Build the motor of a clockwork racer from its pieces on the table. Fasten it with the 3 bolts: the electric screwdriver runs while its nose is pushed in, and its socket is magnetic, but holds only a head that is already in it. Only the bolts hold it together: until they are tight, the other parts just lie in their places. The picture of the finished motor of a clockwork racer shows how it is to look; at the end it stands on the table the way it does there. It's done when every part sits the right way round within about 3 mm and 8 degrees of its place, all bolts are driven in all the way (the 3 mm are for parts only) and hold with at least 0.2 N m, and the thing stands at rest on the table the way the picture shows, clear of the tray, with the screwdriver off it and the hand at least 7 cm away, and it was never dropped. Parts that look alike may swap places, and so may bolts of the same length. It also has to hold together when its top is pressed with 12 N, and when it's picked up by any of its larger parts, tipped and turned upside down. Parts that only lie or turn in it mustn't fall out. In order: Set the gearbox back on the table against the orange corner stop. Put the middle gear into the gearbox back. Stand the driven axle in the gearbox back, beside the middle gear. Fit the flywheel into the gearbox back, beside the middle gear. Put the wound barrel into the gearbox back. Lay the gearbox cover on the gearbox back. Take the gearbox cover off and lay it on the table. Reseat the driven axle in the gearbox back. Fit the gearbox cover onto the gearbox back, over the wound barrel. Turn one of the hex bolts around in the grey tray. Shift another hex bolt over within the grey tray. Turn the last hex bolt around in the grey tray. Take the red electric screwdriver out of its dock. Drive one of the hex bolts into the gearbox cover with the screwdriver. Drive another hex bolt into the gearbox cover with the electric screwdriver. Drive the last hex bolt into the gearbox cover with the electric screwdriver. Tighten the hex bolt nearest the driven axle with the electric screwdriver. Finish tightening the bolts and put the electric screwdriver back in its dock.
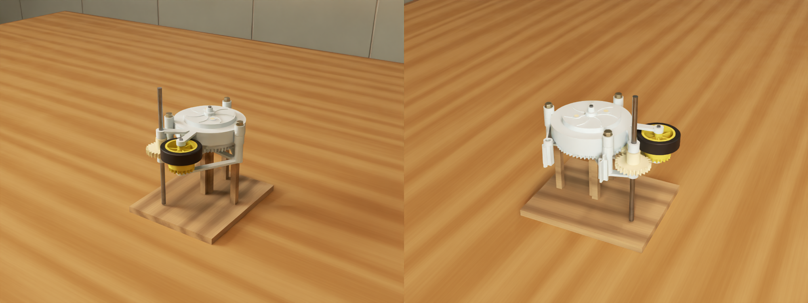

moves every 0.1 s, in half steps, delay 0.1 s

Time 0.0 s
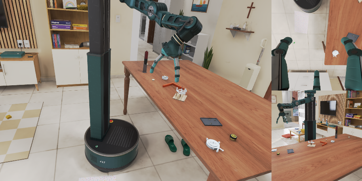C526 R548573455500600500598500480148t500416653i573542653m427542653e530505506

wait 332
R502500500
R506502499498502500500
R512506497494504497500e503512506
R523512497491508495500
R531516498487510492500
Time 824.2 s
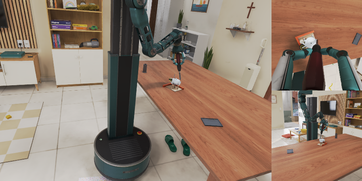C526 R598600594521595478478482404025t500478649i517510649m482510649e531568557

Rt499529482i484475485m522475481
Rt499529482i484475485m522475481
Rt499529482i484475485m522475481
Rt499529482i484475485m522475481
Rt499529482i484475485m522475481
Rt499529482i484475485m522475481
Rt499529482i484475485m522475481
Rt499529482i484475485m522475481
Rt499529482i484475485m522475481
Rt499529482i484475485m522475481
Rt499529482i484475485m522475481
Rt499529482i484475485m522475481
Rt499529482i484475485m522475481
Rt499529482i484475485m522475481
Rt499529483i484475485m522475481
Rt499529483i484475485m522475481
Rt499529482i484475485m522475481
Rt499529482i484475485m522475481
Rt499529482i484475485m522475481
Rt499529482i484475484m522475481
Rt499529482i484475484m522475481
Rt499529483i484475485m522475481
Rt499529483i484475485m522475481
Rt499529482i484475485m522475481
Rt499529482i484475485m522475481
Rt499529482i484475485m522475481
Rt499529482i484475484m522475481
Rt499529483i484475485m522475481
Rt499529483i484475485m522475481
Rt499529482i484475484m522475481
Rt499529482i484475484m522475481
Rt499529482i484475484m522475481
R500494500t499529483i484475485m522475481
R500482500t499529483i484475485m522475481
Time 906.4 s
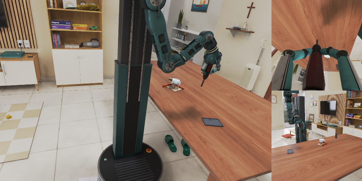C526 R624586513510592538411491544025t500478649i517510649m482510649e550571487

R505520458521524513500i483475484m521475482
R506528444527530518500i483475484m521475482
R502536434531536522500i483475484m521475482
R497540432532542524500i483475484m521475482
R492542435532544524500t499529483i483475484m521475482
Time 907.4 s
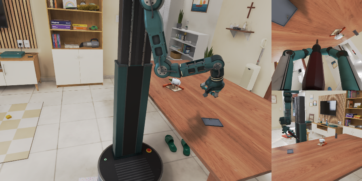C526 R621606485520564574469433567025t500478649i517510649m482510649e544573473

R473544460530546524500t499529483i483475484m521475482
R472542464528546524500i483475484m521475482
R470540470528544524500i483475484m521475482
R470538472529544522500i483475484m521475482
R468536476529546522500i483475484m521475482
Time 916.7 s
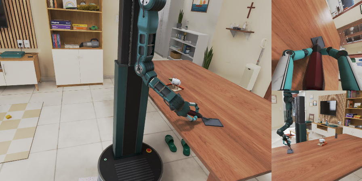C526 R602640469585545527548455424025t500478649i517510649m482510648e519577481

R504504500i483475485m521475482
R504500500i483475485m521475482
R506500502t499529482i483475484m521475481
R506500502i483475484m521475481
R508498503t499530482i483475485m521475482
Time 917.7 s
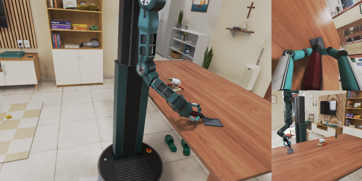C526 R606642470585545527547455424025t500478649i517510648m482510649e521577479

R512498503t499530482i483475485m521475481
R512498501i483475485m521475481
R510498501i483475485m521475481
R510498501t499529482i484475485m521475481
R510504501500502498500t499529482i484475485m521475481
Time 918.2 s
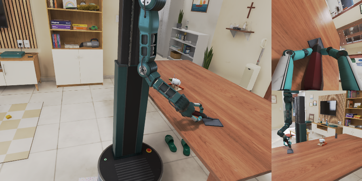C526 R610642471585545527547455424025t500478649i517510648m482510649e523577477

R508508503502502494500i484475485m521475481
R506510506503502490500t499530482i484475485m521475481
R506510504503504490500i484475485m521475481
R506512506503504490500t499530482i484475485m521475481
R506512506503502490500t499529482i484475485m521475481
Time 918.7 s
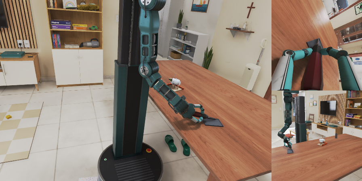C526 R612644472589539526543454422025t500478649i517510648m482510649e525577476

R504514504497500488500i484475485m521475481
R504514500487496483500i484475486m521475482
R506508502469490486500i484475486m521475482
R512496503449486491500i484475486m521475482
R514488505438482494500t499529483i484475486m521475482
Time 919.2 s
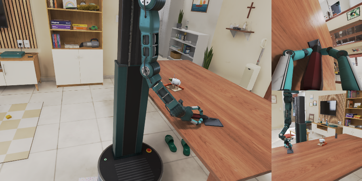C526 R612647473592530525538441429025t500478649i517510648m482510648e526576475

R514484505442482496500i484475486m521475482
R510492501484496501500i484475486m520475482
R508506497532512504500t499529482i484475485m520476482
R508514495556518506500i484475486m520476483
R510512495562518506500i484475486m520476483
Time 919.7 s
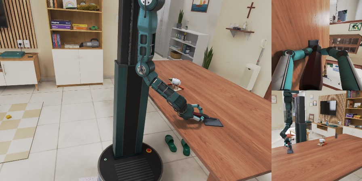C526 R613646473591534523541426446025t500477649i517510648m482510648e522577479

R512504495561516512500i484475486m520476482
R512496497557516516500t499529482i484475486m520475482
R512496499535510510500t499529482i484475486m520475482
R512500501508502503500t499529483i484475486m520475482
R512502499492496497500i484475486m520475482
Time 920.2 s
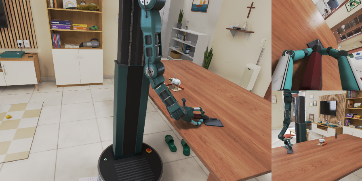C526 R614647473592530526536464414025t500478649i517510648m482510648e532575470

R510504501486496495500t499529483i484475486m520475482
R510502501482496493500t499529482i484476486m520475482
R510500501482496495500t499529482i484476486m520475482
R500496498t499529482i484476486m520475482
R488490495496498500500t499529482i484476486m520475482
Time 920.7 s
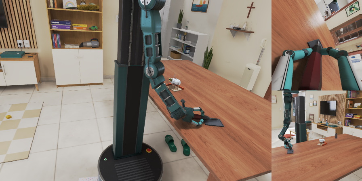C526 R614648473592528526537453419025t500477649i517510648m482510648e532575471

R486484495498500506500i484476486m520475482
R486478495497500512500t499530482i484475486m520475483
R488472495495500514500t499530482i484475486m520475483
R488468495495500516500i484475486m520475482
R492468497495500516500i484475485m521475482
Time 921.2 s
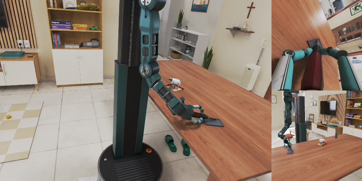C526 R611644471590536525540453421025t500478649i517510649m482510648e524577476

R494474498497500514500t499530482i484475485m521475482
R496484498i484475485m521475482
Rt499530482i484475485m521475482
Ri484475485m521475482
Ri484475485m521475482
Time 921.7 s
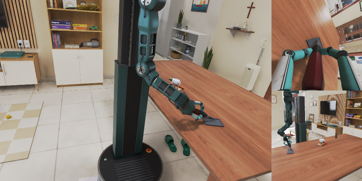C526 R610639471586545524545456423025t500478649i517510649m482510648e520577479

R500498500i484475485m521475482
Ri484475485m521475482
Ri484475485m521475482
Ri484475485m520475482
Ri484475485m520475482
Ri484475485m520475482
Ri484475485m520475482
Ri484475485m520475482
Ri484475485m520475482
Ri484475485m520475482
Ri484475485m520475482
Ri484475485m520475482
Ri484475485m520475482
Ri484475485m520475482
Ri484475485m520475482
Ri483475485m520475482
Rt499530481i483475485m520475482
Ri483475485m520475482
Ri484475485m520475482
Ri484475485m520475482
Ri483475485m520475482
Ri483475485m520475482
Ri483475485m520475482
Ri483475485m520475482
Ri483475485m520475483
Ri483475485m520475483
Ri483475485m520475483
Rt499530482i483475485m520475482
Rt499530482i483475485m520475482
Ri483475485m520475482
Ri483475484m520475482
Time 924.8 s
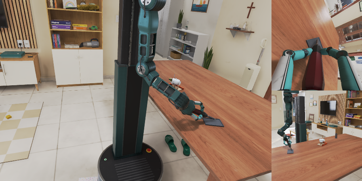C526 R610639471586545524545456423025t500478649i517510649m482510648e521577479

Rt499530481i483475485m520475482
Rt499530481i483475485m520475482
Ri483475485m520475483
Ri483475485m520475483
Rt499530482i483475485m520475483
Rt499530482i483475485m520475483
Ri483475484m520475482
Rt499530481i483475485m520475482
Rt499530481i483475485m520475482
Ri483475485m520475483
Ri483475485m520475483
Ri483475485m520475483
Ri483475485m520475483
Ri483475485m520475483
Ri483475485m520475483
Ri483475485m520475483
Ri483475485m520475483
Ri483475485m520475483
Ri483475485m520475483
Ri483475485m520475483
Ri483475485m520475483
Ri483475485m520475483
Ri483475485m520475483
Ri483475485m520475483
Ri483475485m520475483
Ri483475485m520475483
Ri483475485m520475483
Ri483475485m520475483
Ri483475485m520475483
Ri483475485m520475483
Ri483475485m520475483
Ri483475485m520475483
Ri483475485m520475483
Ri483475485m520475483
Ri483475485m520475483
Ri483475485m520475483
Ri483475485m520475483
Ri483475485m520475483
Ri483475485m520475483
Ri483475485m520475483
Ri483475485m520475483
Ri483475485m520475483
Ri483475485m520475483
Ri483475485m520475483
Ri483475485m520475483
Ri483475485m520475483
Ri483475485m520475483
Ri483475485m520475483
Ri483475485m520475483
Ri483475485m520475483
Ri483475485m520475483
Ri483475485m520475483
Ri483475485m520475483
Ri483475485m520475483
Ri483475485m520475483
Ri483475485m520475483
Ri483475485m520475483
Ri483475485m520475483
Ri483475485m520475483
Ri483475485m520475483
Ri483475485m520475483
Ri483475485m520475483
Ri483475485m520475483
Ri483475485m520475483
Ri483475485m520475483
Rt499530482i483475485m520475483
Ri483475485m520475483
Ri483475484m520475482
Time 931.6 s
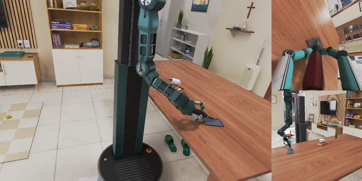C526 R610639471586545524545456423025t500478649i517510649m482510648e521577479

Rt499530481i483475484m520475482
Rt499530481i483475484m520475482
Ri483475485m520475483
Ri483475485m520475483
Rt499530482i483475485m520475483
Ri483475485m520475483
Ri483475484m520475482
Rt499530481i483475484m520475482
Rt499530481i483475484m520475482
Ri483475485m520475483
Ri483475485m520475483
Ri483475485m520475483
Ri483475485m520475483
Ri483475485m520475483
Ri483475485m520475483
Ri483475485m520475483
Ri483475485m520475483
Ri483475485m520475483
Ri483475485m520475483
Ri483475485m520475483
Ri483475485m520475483
Ri483475485m520475483
Ri483475485m520475483
Ri483475485m520475483
Ri483475485m520475483
Ri483475485m520475483
Ri483475485m520475483
R500490500i483475485m520475483
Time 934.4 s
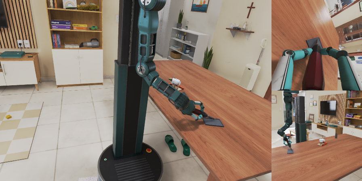C526 R610639471586545524545456423025t500478649i517510649m482510648e521577479

R500476500i483475485m520475483
R498468500t499530482i483475485m520475483
R498468502t499530482i483475485m520475483
R500478502i483475484m520475482
R500490500t499530481i483475484m520475482
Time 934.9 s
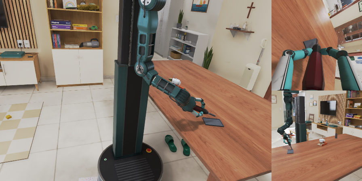C526 R610632471586545524545455423025t500478649i517510649m482510648e519577481

Rt499530481i483475484m520475482
Ri483475485m520475483
Ri483475485m520475483
Rt499530482i483475485m520475483 B499500500
Rt499530482i483475485m520475483 B492500500
Ri483475484m520475482 B478500500
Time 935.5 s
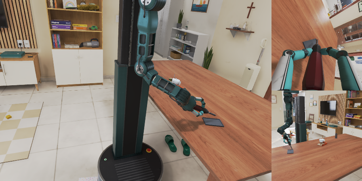C526 R610632471586545524545456423025t500478649i517510649m482510649e518577481

R498496504498500500500t499530481i483475484m520475482 B463500500
Rt499530481i483475484m520475482 B452500500
R495496512t499530481i483475484m520476482 B445500501
Ri483475485m520476483 B444500501
Ri483475485m520476483 B448500500
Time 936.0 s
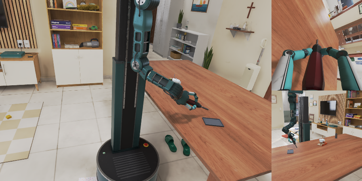C526 R603632490586545524545455423025t500478649i517510649m482510648e512577501

Rt499530482i483475485m520475483 B458500500
Rt499530482i483475485m520475483 B471500500
Rt499530482i483475485m520475483 B486500500
Rt499530481i483475484m520475482
Rt499530481i483475484m520476482
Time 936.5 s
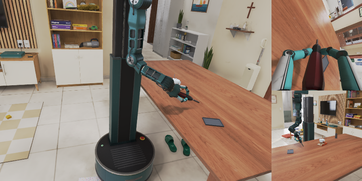C526 R596632510586545524545455423025t500478649i517510649m482510649e505577519

Ri483475485m520476483
Rt499530482i483475485m520476483
Rt499530482i483475485m520476483
Ri483475484m520475482
Rt499530481i483475484m520475482
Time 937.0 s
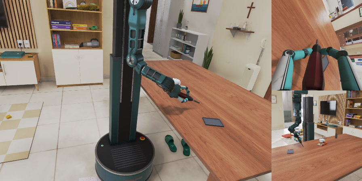C526 R597632509586545524545455423025t500478649i517510649m482510648e505577519

Rt499530481i483475484m520476482
Ri483475485m520476483
Rt499530482i483475485m520476483
Rt499530482i483475485m520476483
Rt499530481i483475484m520476482
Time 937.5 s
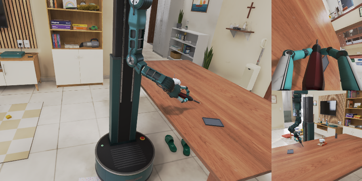C526 R597632509586545524545455423025t500478649i517510649m482510648e505577519

Rt499530481i483475484m520476482
Ri483475485m520476483
R498492506500502502500t499530482i483475485m520476483
R495480520502506506500t499530482i483475485m520476483
R489466537503510512500t499530481i483475484m520476482
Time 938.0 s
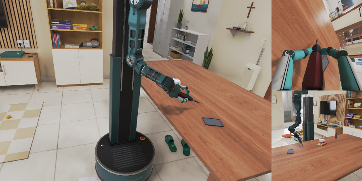C526 R597632509586546523545455423025t500478649i517510649m482510648e505577519

R486450555505514518500t499530481i483475484m520476482
R487442569506518524500t499530481i483475484m520476482
R489438575506520526500i483475485m520476483
R489436579506522526500i483475485m520476483
R488436581508524529500t499530481i483475484m520476482
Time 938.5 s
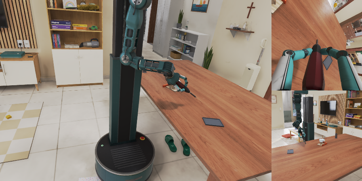C526 R593619525578561513541467415025t500478649i517510649m482510648e493576522

R490438582510524531500t499530481i483475484m520476482
R494440584510524531500t499530481i483475484m520476482
R496442584510524533500t499530481i483475484m520476482
R496444586510526535500t499530481i483475484m520476482
R500448588510528537500t499530481i483475484m520476482
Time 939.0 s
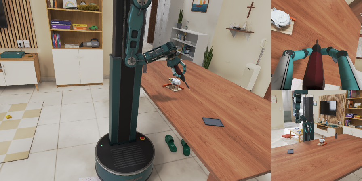C526 R591603547559581502527483405025t500478649i517510649m482510648e501577517

R504450588509530539500t499530481i483475484m520476482
R506454591511532541500t499530481i483475484m520476482
R506458593511532543500t499530481i483475484m520476482
R508462589511532543500t499530481i483475484m520476482
R508470583511532541500t499530481i483475484m520476483
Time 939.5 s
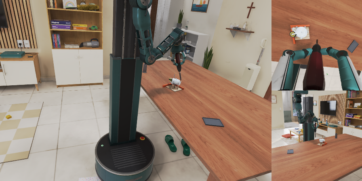C526 R591591572524597497502497400025t500478649i517510649m482510648e529573530

R505486569510528535500t499530481i483475484m520476483
R503512544506520524500t499530481i483475484m520476483
R500528524503510512500t499530481i483475484m520476482
R499532508502504504500t499530481i483475484m520476482
R498524500t499530481i483475484m520476482
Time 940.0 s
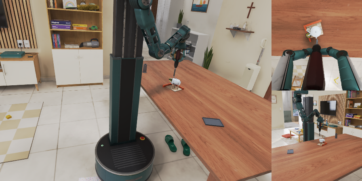C526 R592591588496600501481500402025t500478649i517510649m482510648e541566540

Rt499530481i483475484m520476483
R500500498t499530481i483475484m520476483
Rt499530481i483475484m520476483
Rt499530481i483475484m520476482
Rt499530481i483475484m520476482
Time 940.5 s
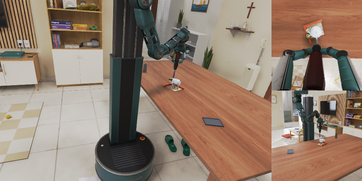C526 R592595588496600501480500402025t500478649i517510649m482510649e540567539

Rt499530481i483475484m520476482
Rt499530481i483475484m520476483
Rt499530481i483475484m520476483
Rt499530481i483475484m520476483
Rt499530481i483475484m520476482
Rt499530481i483475484m520476482
Rt499530481i483475484m520476483
Rt499530481i483475484m520476483
Rt499530481i483475484m520476483
Rt499530481i483475484m520476483
Rt499530481i483475484m520476483
Rt499530481i483475484m520476483
Rt499530481i483475484m520476483
Rt499530481i483475484m520476483
Rt499530481i483475484m520476483
Rt499530481i483475484m520476483
Rt499530481i483475484m520476483
Rt499530481i483475484m520476483
Rt499530481i483475484m520476483
Rt499530481i483475484m520476483
Rt499530481i483475484m520476483
Rt499530481i483475484m520476483
Rt499530481i483475484m520476483
Rt499530481i483475484m520476483
Rt499530481i483475484m520476483
Rt499530481i483475484m520476483
Rt499530481i483475484m520476483
Rt499530481i483475484m520476483
Rt499530481i483475484m520476483
Rt499530481i483475484m520476483
Rt499530481i483475484m520476483
Ri483475484m520476483
Ri483475484m520476483
Ri483475484m520476483
Ri483475484m520476483
Ri483475484m520476483
Ri483475484m520476483
Ri483475484m520476483
Ri483475484m520476483
Ri483475484m520476483
Ri483475484m520476483
Ri483475484m520476483
Ri483475484m520476483
Ri483475484m520476483
Ri483475484m520476483
Ri483475484m520476483
Ri483475484m520476483
Ri483475484m520476483
Ri483475484m520476483
Ri483475484m520476483
Ri483475484m520476483
Ri483475484m520476483
Ri483475484m520476483
Ri483475484m520476483
Ri483475484m520476483
Ri483475484m520476483
Ri483475484m520476483
R500498502i483475484m520476483
R502500504i483475484m520476483
R502502504i483475484m520476483
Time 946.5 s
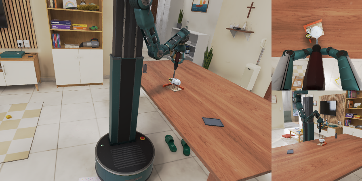C526 R592595588496600501480500402025t500478649i517510649m482510649e540567539

R502502502i483475484m520476483
R500500500i483475484m520476483
Ri483475484m520476483
Ri483475484m520476483
Ri483475484m520476483
Ri483475484m520476483
Ri483475484m520476483
Ri483475484m520476483
Ri483475484m520476483
Ri483475484m520476483
Ri483475484m520476483
Rt499530482i483475484m520476483
Rt499530482i483475484m520476483
Ri483475484m520476483
Ri483475484m520476483
Ri483475484m520476483
Ri483475484m520476483
Ri483475484m520476483
Ri483475484m520476483
Ri483475484m520476483
Ri483475484m520476483
Ri483475484m520476483
Ri483475484m520476483
Ri483475484m520476483
Ri483475484m520476483
Ri483475484m520476483
Ri483475484m520476483
Ri483475484m520476483
Ri483475484m520476483
Ri483475484m520476483
Ri483475484m520476483
Ri483475484m520476483
Ri483475484m520476483
Ri483475484m520476483
Ri483475484m520476483
Ri483475484m520476483
Ri483475484m520476483
Ri483475484m520476483
Ri483475484m520476483
Ri483475484m520476483
Ri483475484m520476483
Ri483475484m520476483
Ri483475484m520476483
R498500500i483475484m520476483
R498502500i483475484m520476483
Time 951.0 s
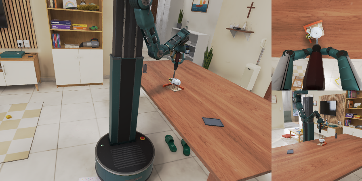C526 R592596588496600501480500402025t500478649i517510649m482510649e540567539

Ri483475484m520476483
R498500500i483475484m520476483
R498500500i483475484m520476483
R498502500t499530482i483475484m520476483
Ri483475484m520476483
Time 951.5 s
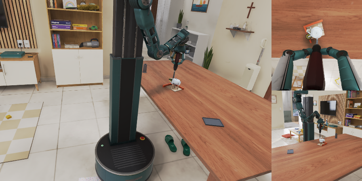C526 R592597589496600501480500402025t500478649i517510649m482510649e540567539

R498500500i483475484m520476483
R500500500i483475484m520476483
R500500500i483475484m520476483
Ri483475484m520476483
Ri483475484m520476483
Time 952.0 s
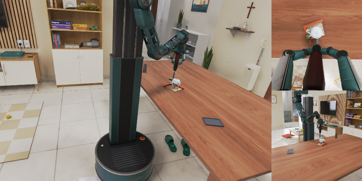C526 R592598589496600501480500402025t500478649i517510649m482510649e539568539

Ri483475484m520476483
Ri482475484m520476483
Ri482475484m520476483
Ri483475484m520476483
Ri483475484m520476483
Ri482475484m520476483
Ri482475484m520476483
Ri482475484m520476483
Ri482475484m520476483
Ri482475484m520476483
Ri482475484m520476483
Ri482475484m520476483
Ri482475484m520476483
Ri482475484m520476483
Ri482475484m520476483
Ri482475484m520476483
Ri482475484m520476483
Ri482475484m520476483
Ri482475484m520476483
Ri482475484m520476483
Ri482475484m520476483
Ri482475484m520476483
Ri482475484m520476483
Ri482475484m520476483
Ri482475484m520476483
Ri482475484m520476483
Ri482475484m520476483
Ri482475484m520476483
Ri482475484m520476483
Ri482475484m520476483
Ri482475484m520476483
Ri482475484m520476483
Ri482475484m520476483
Ri482475484m520476483
Rt499530481i482475483m520476483
Rt499530481i482475483m520476483
Ri482475484m520476483
Rt499530482i482475484m520476483
Rt499530482i482475484m520476483
Rt499530482i482475484m520476483
Ri482475484m520476483
Ri482475483m520476483
Rt499530481i482475483m520476483
Ri482475484m520476483
Rt499530482i482475484m520476483
Rt499530482i482475484m520476483
Rt499530482i482475484m520476483
Ri482475483m520476483
R500500498i482475483m520476483
R500502498i482475483m520476483
R498506500t499530482i482475484m520476483
R498506500t499530482i482475484m520476483
R500506500t499530482i482475484m520476483
R500508500t499530482i482475483m520476483
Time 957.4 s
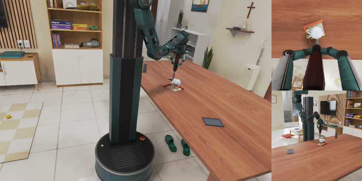C526 R592599589496600501480501402025t500478649i517510649m482510648e539568538

R500510498t499529482i482475483m520476483
R498512498t499529482i482475483m520476483
R498514498t499529482i483475483m520476483
Rt499529482i483475483m520476483
R498510498t499528483i483475484m520476483
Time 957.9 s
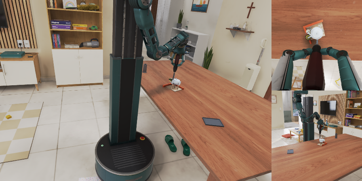C526 R592600589496600502480501402025t500478649i517510648m482510648e539568538

R498510498t499528483i483475484m520476483
R498512498t499528483i483475484m520476483
Ri483475484m520476483
R498512498t499528483i483475484m520476483
Rt499528483i483475484m520476483
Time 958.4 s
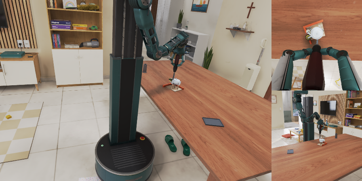C526 R592601589497600502480501402025t500478649i517510648m482510648e538568538

R500514498t499528483i483475484m520476483
Rt499528483i483475484m520476483
R498514498t499528483i483475484m520476483
Rt499528483i483475484m520476484
R498514498t499528483i483475484m520476484
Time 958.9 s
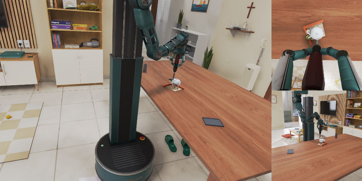C526 R592601589497600502480501402025t500478649i517510648m482510648e538568538

R498516498t499528483i483475484m520476484
Rt499528483i483475484m520476484
R498516498t499528483i483475484m520476484
Rt499528483i483475484m520476484
R498518496t499528483i483475484m520476484
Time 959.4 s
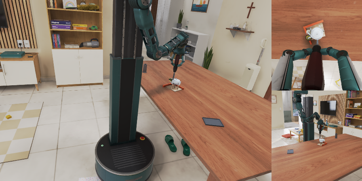C526 R592601589497600502480501402025t500478649i517510648m482510648e538568538

Rt499528483i483475484m519476484
Rt499528484i483475485m519476484
R498520496t499528483i483475484m519476484
Rt499528483i483475484m519476484
Rt499528484i483475485m519476485
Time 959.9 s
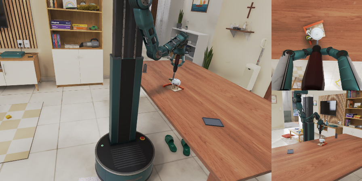C526 R592601589497600502480502402025t500478649i517510648m482510648e538568538

R496520498t499528484i483475485m519476485
Rt499528484i483475485m519476485
R496522496i483475484m519476484
Rt499528483i483475484m519476484
R496522496t500526486i469482478m529483480
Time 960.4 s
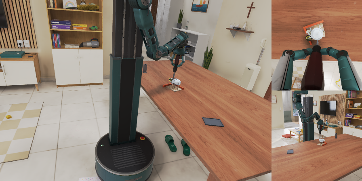C526 R592602589497600502480502402025t500478649i517510648m482510648e538568538

hold
R496524496
hold
R496524496
R496526496
